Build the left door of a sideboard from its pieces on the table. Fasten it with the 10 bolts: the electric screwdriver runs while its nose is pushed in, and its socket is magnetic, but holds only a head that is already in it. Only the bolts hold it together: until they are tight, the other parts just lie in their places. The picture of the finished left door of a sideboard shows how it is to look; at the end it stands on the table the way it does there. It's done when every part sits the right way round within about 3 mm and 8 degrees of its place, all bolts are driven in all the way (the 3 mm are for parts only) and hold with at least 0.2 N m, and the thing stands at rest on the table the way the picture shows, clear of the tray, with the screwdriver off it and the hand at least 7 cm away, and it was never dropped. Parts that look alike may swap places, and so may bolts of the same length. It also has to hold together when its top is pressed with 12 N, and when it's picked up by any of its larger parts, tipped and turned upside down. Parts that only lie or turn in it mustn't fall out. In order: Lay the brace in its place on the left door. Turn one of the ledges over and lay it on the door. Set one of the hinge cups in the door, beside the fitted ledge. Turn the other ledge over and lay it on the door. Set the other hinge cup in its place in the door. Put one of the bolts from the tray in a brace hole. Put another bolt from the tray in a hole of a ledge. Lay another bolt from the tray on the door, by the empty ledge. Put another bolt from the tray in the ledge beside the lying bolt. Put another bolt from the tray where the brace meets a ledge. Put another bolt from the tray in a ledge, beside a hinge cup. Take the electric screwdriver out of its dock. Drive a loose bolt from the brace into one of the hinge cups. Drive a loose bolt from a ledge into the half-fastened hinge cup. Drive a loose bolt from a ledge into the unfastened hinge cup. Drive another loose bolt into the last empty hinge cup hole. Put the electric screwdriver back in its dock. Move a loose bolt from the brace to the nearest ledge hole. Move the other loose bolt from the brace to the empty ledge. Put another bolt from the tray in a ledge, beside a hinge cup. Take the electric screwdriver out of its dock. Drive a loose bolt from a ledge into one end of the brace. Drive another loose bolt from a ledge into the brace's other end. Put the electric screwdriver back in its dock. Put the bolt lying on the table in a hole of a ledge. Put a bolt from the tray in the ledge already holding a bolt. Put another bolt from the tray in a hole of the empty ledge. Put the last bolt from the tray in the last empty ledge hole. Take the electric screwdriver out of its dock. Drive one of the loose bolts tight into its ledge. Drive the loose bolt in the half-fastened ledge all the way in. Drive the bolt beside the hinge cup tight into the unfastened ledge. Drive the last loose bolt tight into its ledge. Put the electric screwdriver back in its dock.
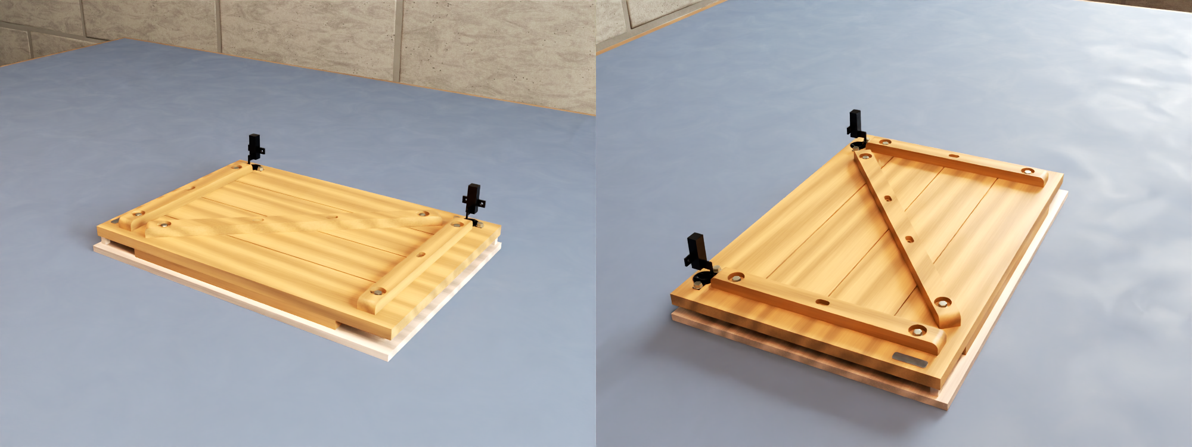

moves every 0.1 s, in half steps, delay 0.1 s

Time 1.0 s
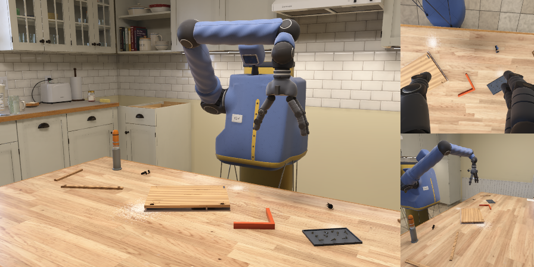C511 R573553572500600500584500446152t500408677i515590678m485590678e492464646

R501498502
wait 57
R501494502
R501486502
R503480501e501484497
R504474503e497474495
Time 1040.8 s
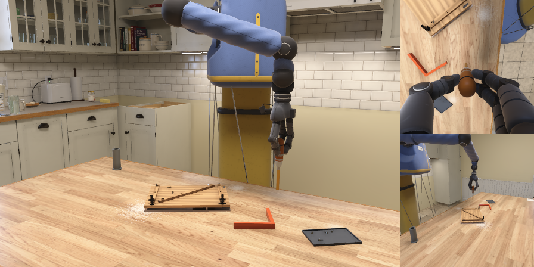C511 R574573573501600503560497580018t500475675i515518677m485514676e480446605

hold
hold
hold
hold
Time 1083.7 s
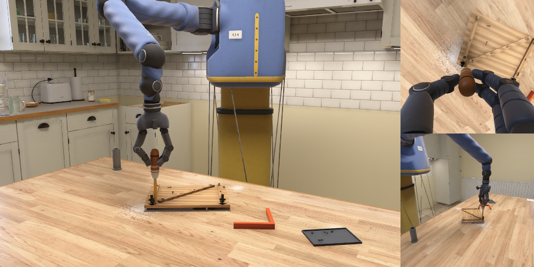C511 R460580559503600503596497527018t500475675i515518677m485514676e412436638

R502502500
R502496502
R502494504
hold
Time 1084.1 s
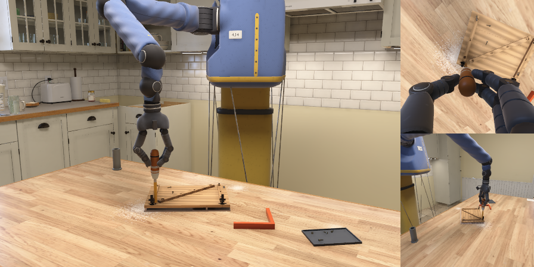C511 R460580559502600503596497527018t500475675i515518677m485514676e412436637

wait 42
Rm500489496
hold
hold
hold
hold
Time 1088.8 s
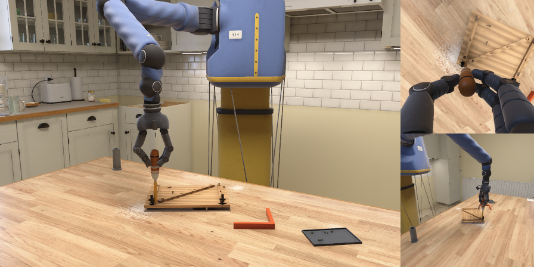C511 R460580559503600503596497527018t500475675i515518677m485514676e412436638

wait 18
Rm500489495
hold
hold
hold
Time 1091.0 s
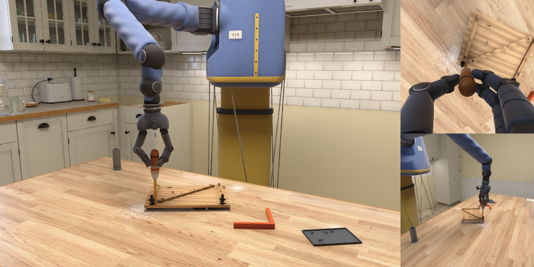C511 R460580559503600503596497527018t500475675i515518677m485514676e412436638

R502494502
R500492502
hold
R502496500
R502500500
R502500502
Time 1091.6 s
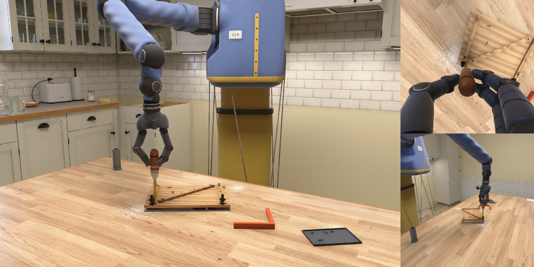C511 R460580559503600503596497527018t500475675i515518677m485514676e412436638

R502496502
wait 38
Rm500489496
R504494502
R504492504
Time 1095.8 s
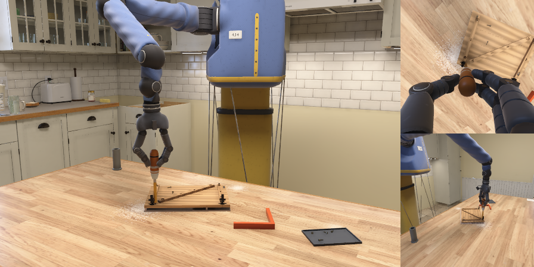C511 R460580559503600503596497527018t500475675i515518677m485514676e412436638

R502492504
hold
R502496504
R502500504
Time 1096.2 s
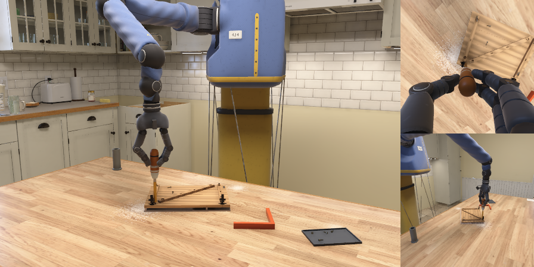C511 R460580559503600503596497527018t500475675i515518677m485514676e412436638

hold
R502500502
R502496502
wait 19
Rm500489495
hold
hold
hold
hold
hold
hold
hold
hold
hold
hold
hold
hold
hold
hold
hold
hold
R504494502
R504492502
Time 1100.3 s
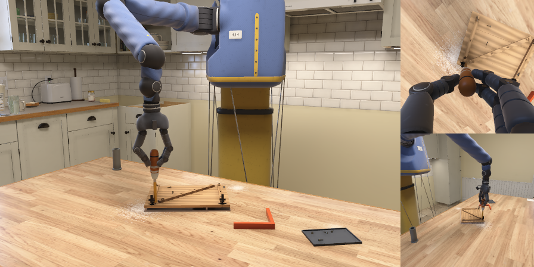C511 R460580560503600503596497527018t500475675i515518677m485514676e412436638

R502492500
hold
R502498502
R502500502
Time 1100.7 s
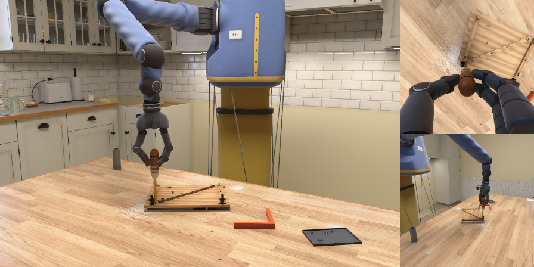C511 R460580559503600503596497527018t500475675i515518677m485514676e412436638

R502500500
R502500500
R502502502
R502494502
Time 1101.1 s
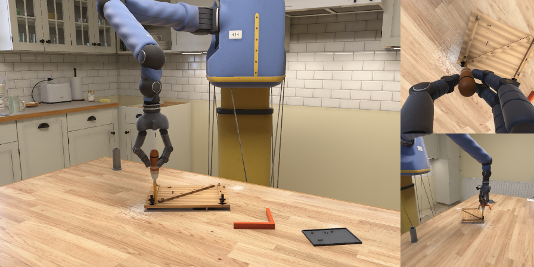C511 R460581559503600503596497527018t500475675i515518677m485514676e412437638

R502494502
hold
hold
hold
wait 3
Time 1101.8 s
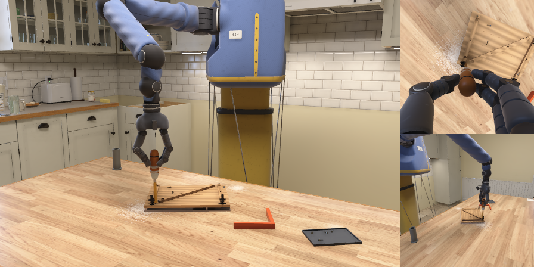C511 R460580559503600503596497527018t500475675i515518677m485514676e412437638

hold
hold
hold
hold
hold
hold
hold
hold
hold
hold
hold
hold
hold
hold
Ri500480491
hold
hold
Rm500489496
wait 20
R502496504
R502494504
hold
R502496502
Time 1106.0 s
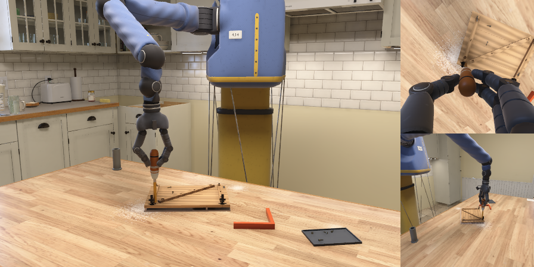C511 R460580559503600503596497527018t500475675i515518677m485514676e412437638

R502498504
R502498504
R502494502
hold
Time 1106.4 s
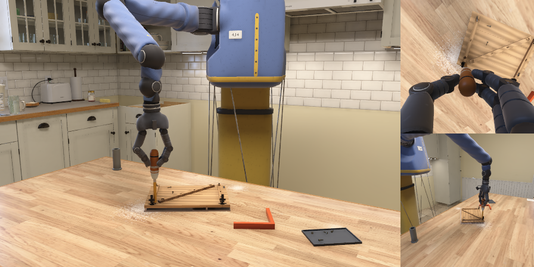C511 R460580560503600503596497527018t500475675i515518677m485514676e412437638

hold
hold
hold
hold
hold
hold
R502496502
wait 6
Rm500489495
hold
hold
hold
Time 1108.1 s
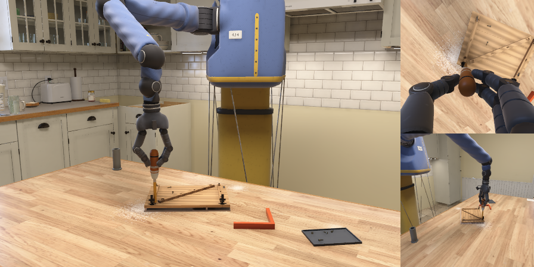C511 R460580560503600503596497527018t500475675i515518677m485514676e412437638

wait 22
R502492504
R504492502
hold
hold
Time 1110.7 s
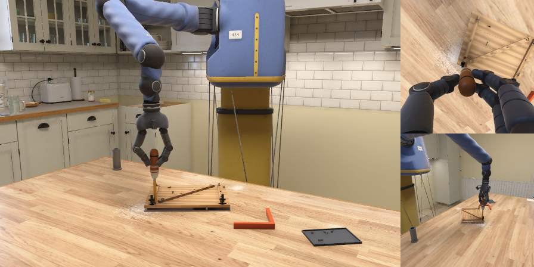C511 R460580560503600503596497527018t500475675i515518677m485514676e411436638

R502498502
R502500502
hold
R502496502
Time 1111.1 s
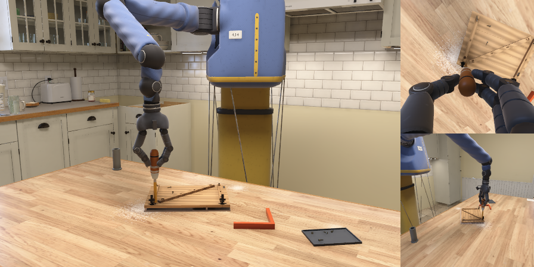C511 R460580560503600503596497527018t500475675i515518677m485514676e412437638

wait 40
R504494500
R504492500
hold
R502494500
R502498500
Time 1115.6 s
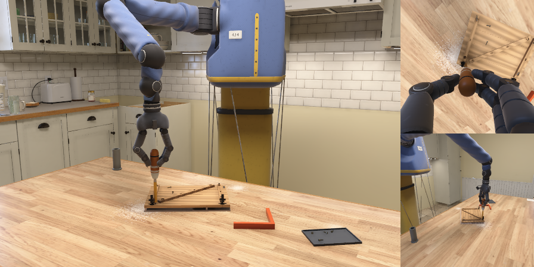C511 R460580559503600503596497527018t500475675i515518677m485514676e412437638

R502500502
R502500502
R502496502
Rm500489496
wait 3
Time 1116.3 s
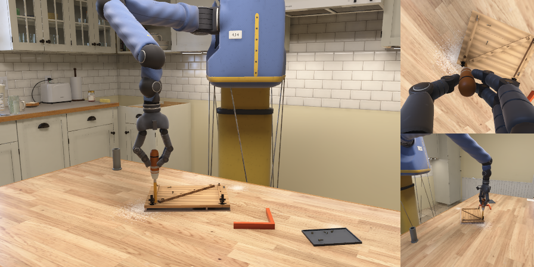C511 R460580559503600503596497527018t500475675i515518677m485514676e412437638

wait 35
Rm500489495
hold
hold
hold
hold
hold
hold
Ri500481492
hold
hold
hold
hold
hold
hold
hold
hold
hold
hold
hold
hold
hold
hold
hold
hold
hold
hold
hold
hold
hold
R502494502
R502492502
hold
R502496504
R502500504
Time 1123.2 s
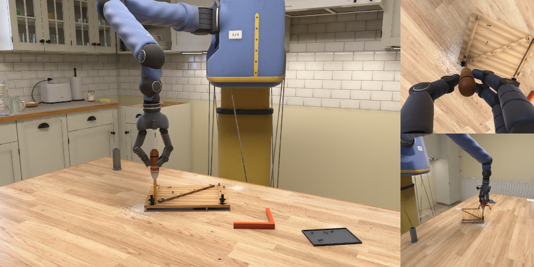C511 R460580559503600503596497527018t500475675i515518677m485514676e412437638

R502500502
R502496502
hold
hold
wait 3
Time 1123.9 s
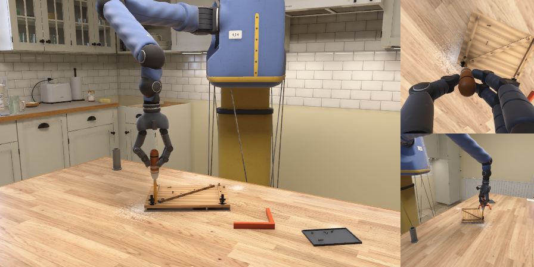C511 R460580559503600503596497527018t500475675i515518677m485514676e412437638

hold
hold
hold
hold
hold
hold
hold
hold
hold
hold
hold
hold
hold
hold
hold
hold
hold
hold
hold
hold
hold
hold
hold
hold
Rm500489496
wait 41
R504498500
hold
R502500502
R500502504
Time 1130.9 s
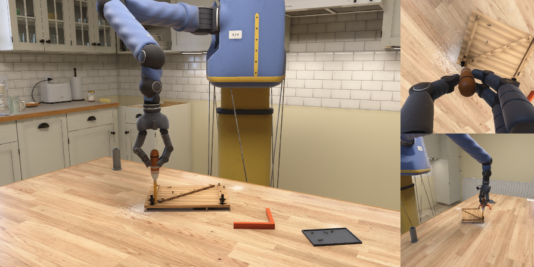C511 R460580559503600503596497527018t500475675i515518677m485514676e412437638

hold
R500502502
hold
hold
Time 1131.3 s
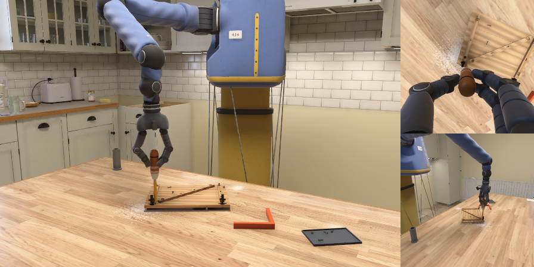C511 R460581559503600503596497527018t500475675i515518677m485514676e412437638

hold
R502502504
R502504504
hold
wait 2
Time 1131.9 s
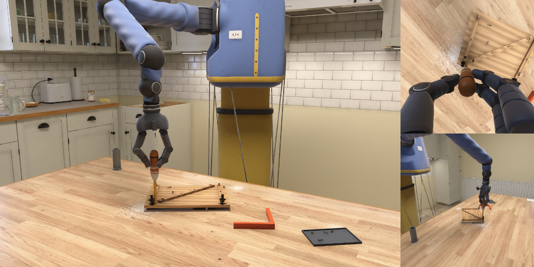C511 R460581559503600503596497527018t500475675i515518677m485514676e412438638

R504500504
hold
R502502502
Rm500489495
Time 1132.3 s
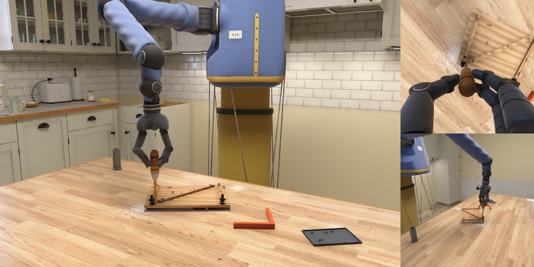C511 R460581559503600503596497527018t500475675i515518677m485514676e412437638

R502502504
hold
R502502504
hold
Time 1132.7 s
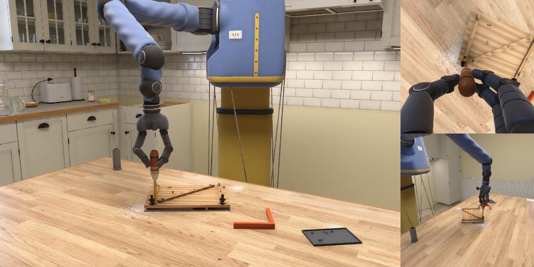C511 R460581559503600503596497527018t500475675i515518677m485514676e412438638

R502504504
hold
hold
R502502502
